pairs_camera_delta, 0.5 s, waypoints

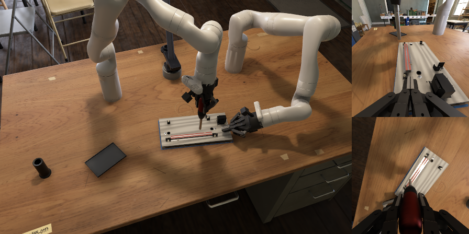R 100 -45 1153, 0 63 77, -64 -59 49, 32. L 224 50 1323, -91 27 31, -1 -78 63, 0. Camera 1109, 0 -63 -77

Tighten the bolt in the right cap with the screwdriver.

R: position x=+70 y=+9 z=+38 rotation rx=-0.1 ry=+3.9 rz=+4.1 grip=-32
